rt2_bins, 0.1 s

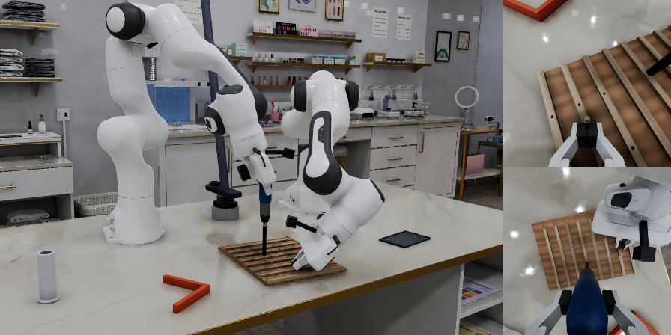R 458 -144 214, 10 34 -94, 94 -33 -2, 34. L 574 -120 33, -36 -62 -70, -86 51 0, 2. Camera 1574 -923 509, -82 54 -17, 55 84 1

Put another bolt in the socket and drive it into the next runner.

0 128 128 128 128 128 128 254 128 128 128 128 128 128 245
